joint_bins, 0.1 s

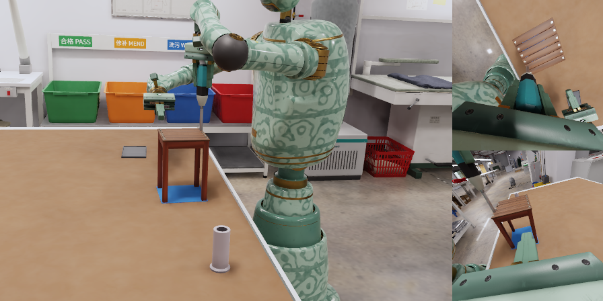R joints 66 46 -76 97 -59 48 -89, 476 -49 210, 0 94 -34, 100 0 1, 0. L joints 102 33 -71 122 -125 135 94, 362 114 353, 0 0 -100, 80 -60 0, 34. Torso joints 326. Base. Camera 620 1620 588, -21 -94 -28, -98 21 5

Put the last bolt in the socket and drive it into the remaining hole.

128 128 128 128 128 128 128 0 128 128 128 128 128 128 128 0 128 128 128 128
